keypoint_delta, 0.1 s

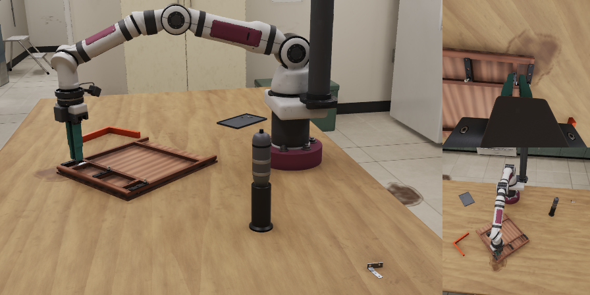R -380 447 1261, -1 100 1, -77 -2 64, 11. Camera 1254, -1 33 95, 100 2 0

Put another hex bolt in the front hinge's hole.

R500489500501500501501500501
